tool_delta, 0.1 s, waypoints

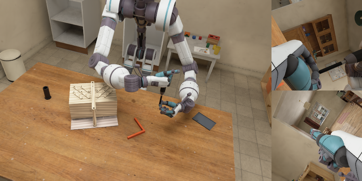R 271 710 1001, 66 -4 75, 75 -1 -66, 0, tips 84 118 99, 32 46 76, 7 44 71. L 220 924 939, -96 -27 10, 10 1 100, 0, tips 24 -50 133, 28 -65 135, 9 -56 79. Base. Camera 1150, 6 65 75, 100 -8 0

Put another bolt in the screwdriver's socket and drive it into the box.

R499500500499500500500t500500500i500502499m500503497 L499500500501493495501t501496498i500502499m500501501 B500501500
